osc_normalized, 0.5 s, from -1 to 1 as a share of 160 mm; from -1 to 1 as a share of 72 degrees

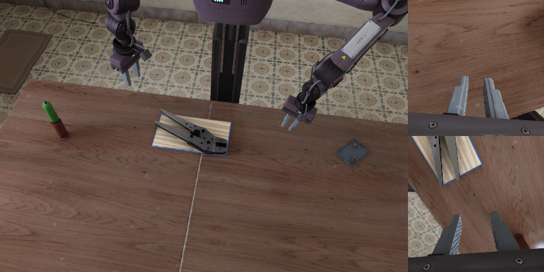R 421 -293 341, 0 0 -100, 92 -39 0, 38. L 379 266 135, 4 -23 -97, -29 -93 21, 20. Base. Camera 1206 58 1170, -58 -8 -81, -15 99 1

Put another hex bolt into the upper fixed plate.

[0.000, 0.000, 0.000, 0.000, 0.000, 0.000, 0.31, -0.101, 0.692, -0.047, 0.281, -0.014, 0.483, 0.64, 0.000, 0.000, 0.000]
